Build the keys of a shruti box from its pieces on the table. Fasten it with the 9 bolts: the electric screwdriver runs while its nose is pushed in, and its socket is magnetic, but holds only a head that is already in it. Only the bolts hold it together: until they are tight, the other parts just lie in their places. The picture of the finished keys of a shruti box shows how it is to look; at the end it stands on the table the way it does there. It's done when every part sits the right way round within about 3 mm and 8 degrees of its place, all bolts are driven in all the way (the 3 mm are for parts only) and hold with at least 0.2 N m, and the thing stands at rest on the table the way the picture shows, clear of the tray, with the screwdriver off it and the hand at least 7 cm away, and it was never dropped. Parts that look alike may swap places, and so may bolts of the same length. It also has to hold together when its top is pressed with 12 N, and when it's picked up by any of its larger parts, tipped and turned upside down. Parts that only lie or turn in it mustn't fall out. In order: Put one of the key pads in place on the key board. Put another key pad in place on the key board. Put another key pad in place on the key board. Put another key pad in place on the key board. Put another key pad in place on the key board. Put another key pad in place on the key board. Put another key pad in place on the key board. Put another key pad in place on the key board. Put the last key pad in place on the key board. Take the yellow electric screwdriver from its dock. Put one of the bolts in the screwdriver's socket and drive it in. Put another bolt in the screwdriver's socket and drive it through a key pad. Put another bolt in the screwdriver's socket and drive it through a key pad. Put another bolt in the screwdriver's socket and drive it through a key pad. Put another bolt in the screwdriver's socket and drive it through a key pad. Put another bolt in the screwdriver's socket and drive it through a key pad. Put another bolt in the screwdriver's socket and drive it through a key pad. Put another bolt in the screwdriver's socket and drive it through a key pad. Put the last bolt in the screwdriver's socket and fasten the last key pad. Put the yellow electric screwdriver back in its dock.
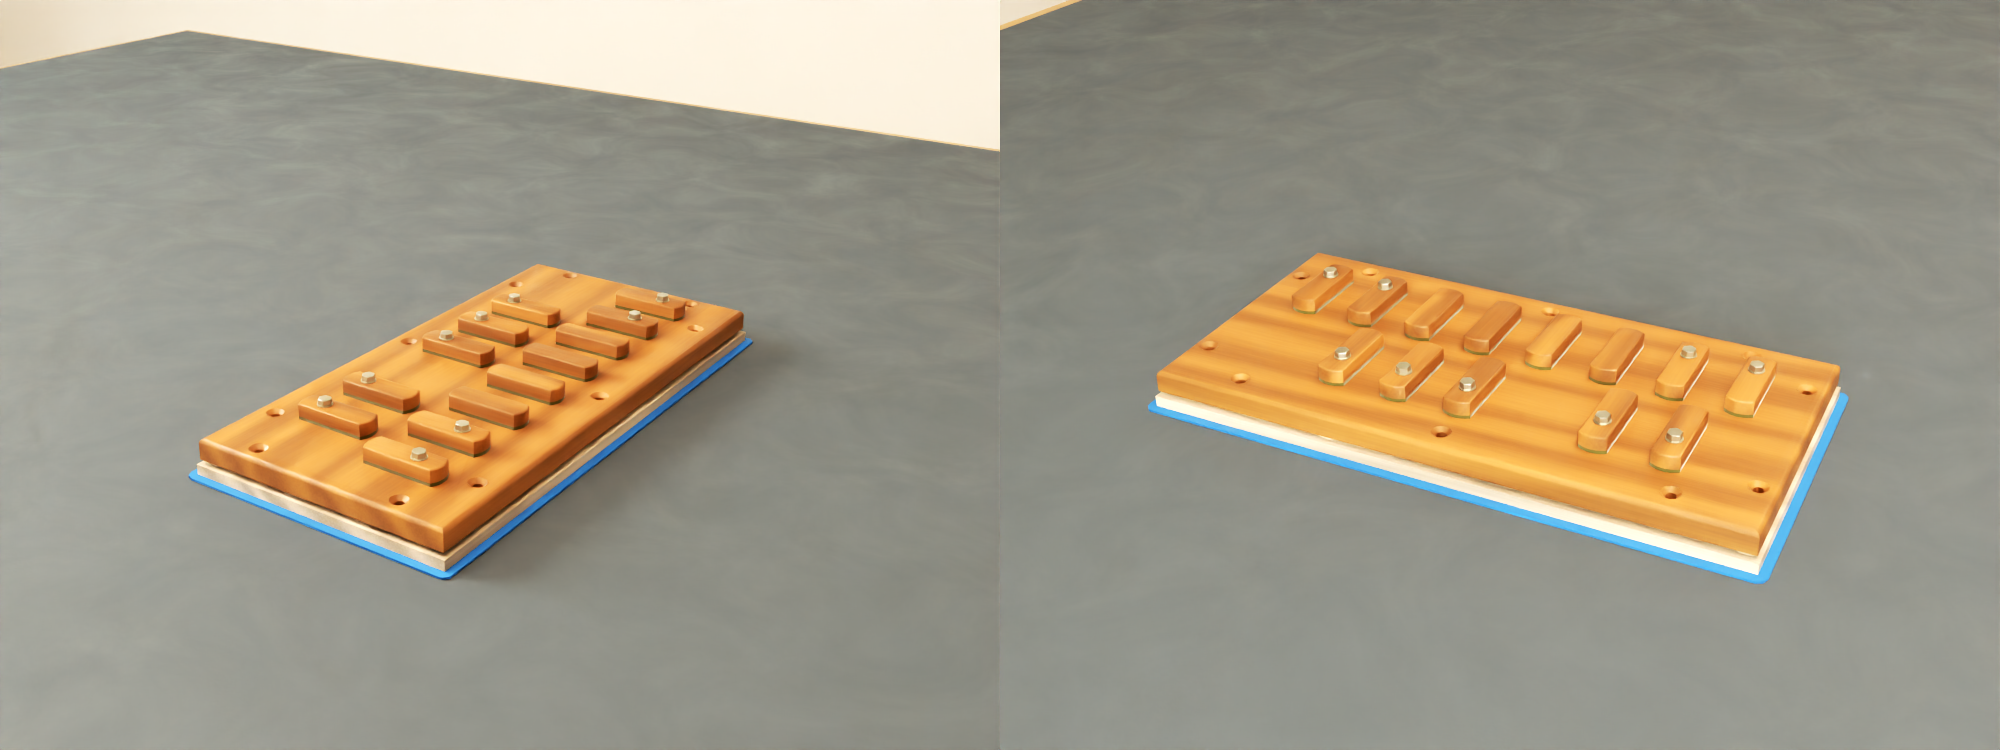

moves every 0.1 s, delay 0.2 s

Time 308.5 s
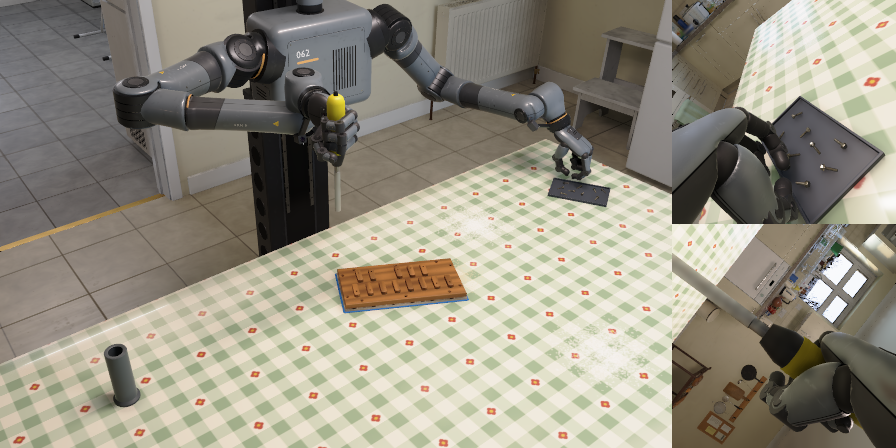C533 R497636523475503403597502475000t538557605i524536571m506536570r488532565e401646582 L654732661501600499418501557000t517466608i525442609m506456575r487460566e570694737

R546498525501492500500
R544499526501492500500
R542498525501492500500
R542498524501492500500r499511488e537503491
R543499523501493500500
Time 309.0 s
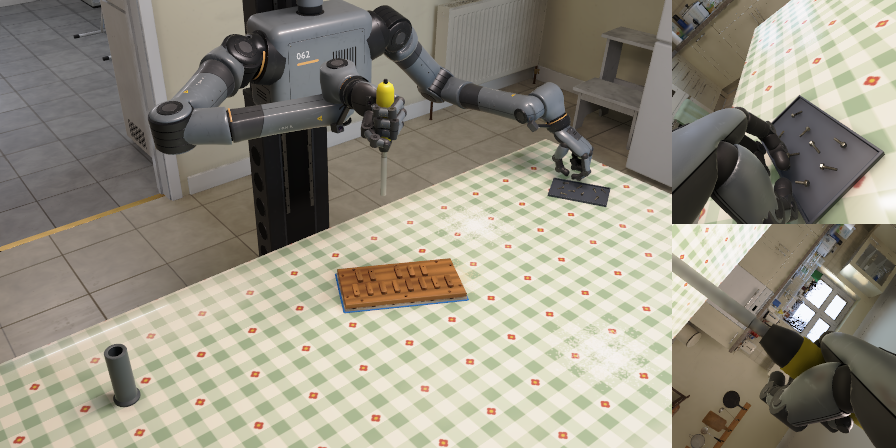C533 R521636536488503401599502488000t538557605i524536571m506536570r488532565e421652573 L654732661501600499418501557000t517466608i525442609m506456575r487460566e571695737

R543500524501493500500
R542500525502492500500
R543499525502492500500
R543499525501492500500e537497501
R543499525501492500500
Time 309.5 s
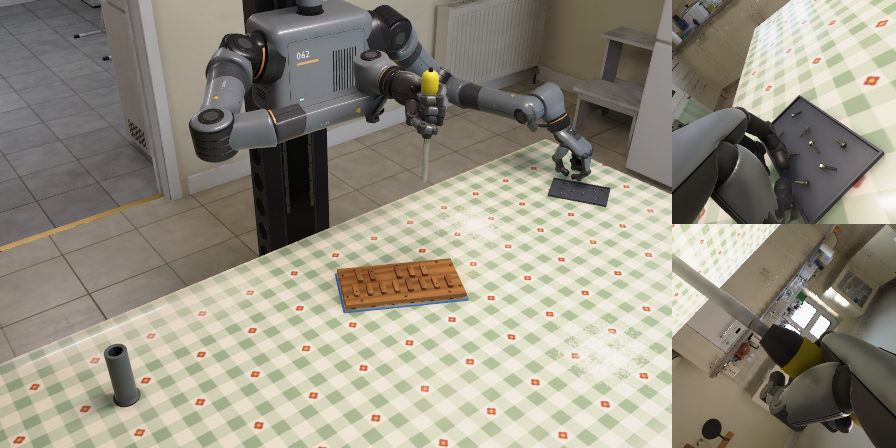C533 R545636548501505400600503501000t538557605i524536571m506536570r488532565e442654571 L654732661501600499418501557000t517466608i525442609m506456575r487460566e571695737

R543499524501492500500
R543501524501492500500
R540503522501493500500
R531506517501495500500
R520507511
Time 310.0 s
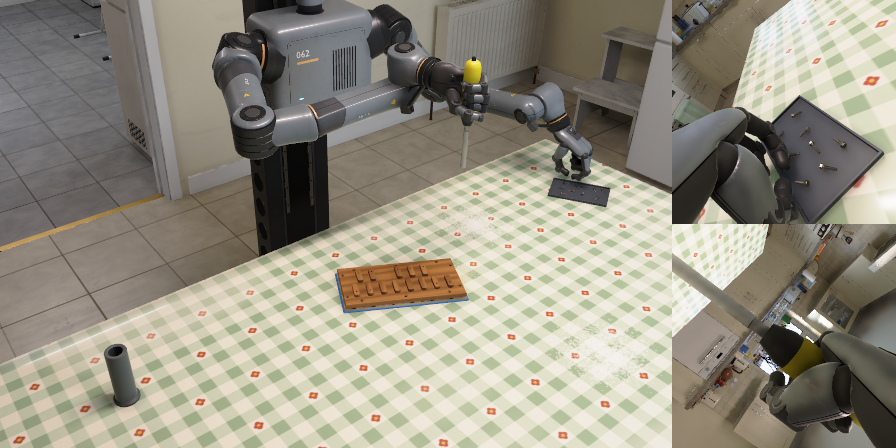C533 R569637561514505401599504514000t538557605i524536571m506536570r488532565e461653574 L654732661501600499418501557000t517466608i525442609m506456575r487460566e571695737

R508504505e506498502
hold
hold
Rm500510487
hold
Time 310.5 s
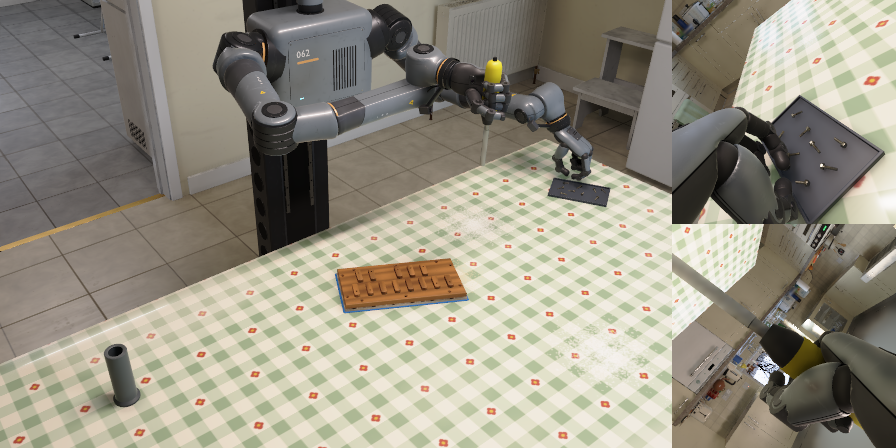C533 R577639565517505402598504517000t538557605i524536571m506536570r488532565e466653576 L654732661501600498418501557000t517466608i525442609m506456575r487460566e571695737

Ri501508486
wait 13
Rr499511489
hold
Rm500509486
hold
hold
hold
hold
hold
hold
hold
hold
hold
hold
hold
Rr499511488
hold
hold
hold
hold
hold
hold
hold
hold
L499501500
L499503500
L498505499
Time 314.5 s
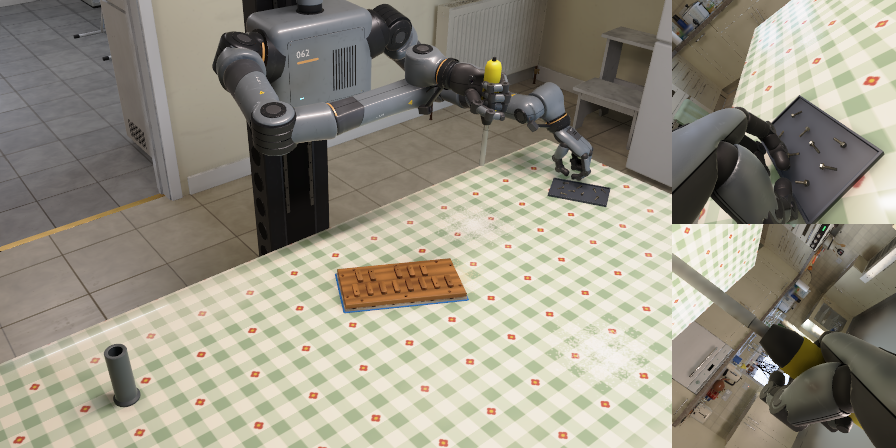C533 R577639565517505402598503518000t538557605i524536571m506536570r488532565e465653576 L654732661501600498418501557000t517466608i525442609m506456575r487460566e570695737

L498505499
L498504499
L498504499
L499505500
L500505500
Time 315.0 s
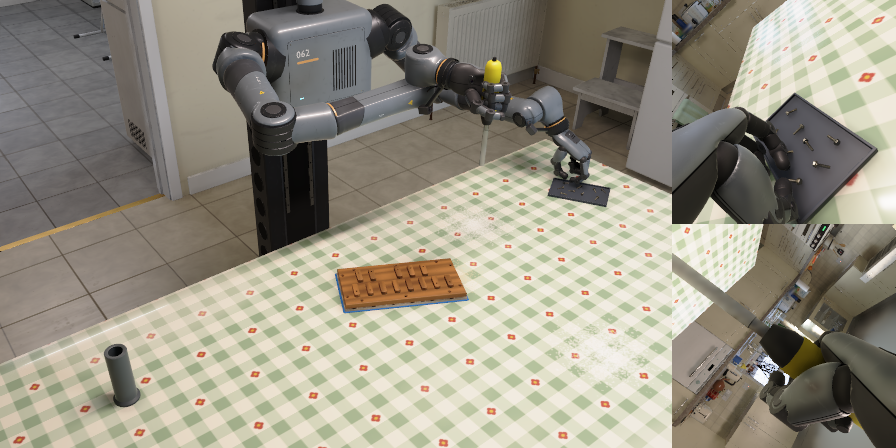C533 R577639565517505402598503518000t538557605i524536571m506536570r488532565e465653576 L653735660501600499418501557000t517466608i525442609m506456575r487460566e570696736

L500504500
L500504500
L499505500
L499504500
L500499501
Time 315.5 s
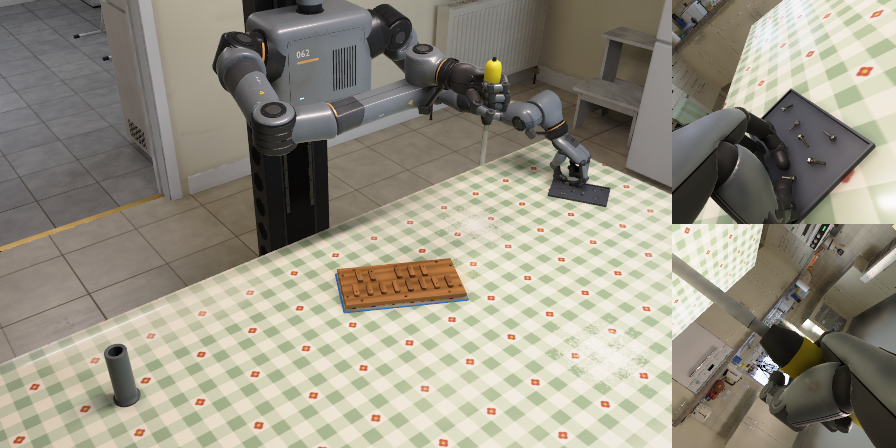C533 R577639565517505402598503518000t538557605i524536571m506536570r488532565e465653576 L653737660501600498418502557000t517465607i525442609m506456575r487460566e569696736

hold
hold
L499500500
hold
hold
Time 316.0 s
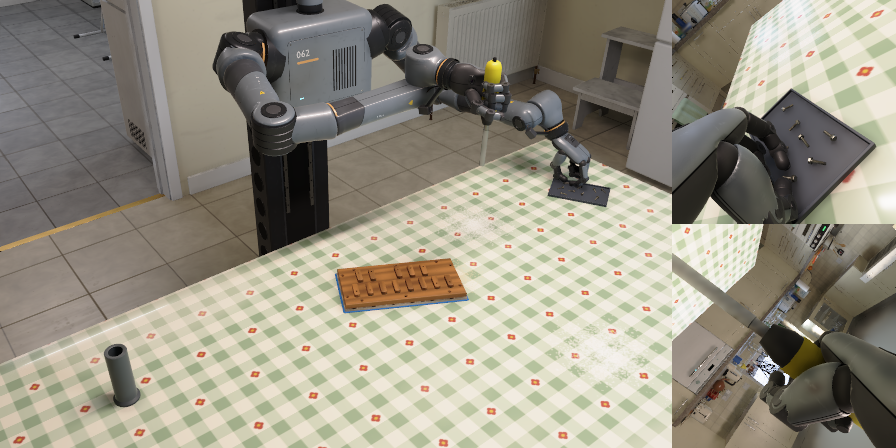C533 R577639565517505402598503518000t538557605i524536571m506536570r488532565e465653576 L653737660501600499418501557000t517465607i525442609m506456575r487460566e569696736

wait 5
Lt500501500
hold
hold
hold
hold
Lt500500501
L499500501
L499501501
L499503501
L499504501t500501500
Lt500498499i500502499m500500499
Lt501495498i500505498m500500497r500499498
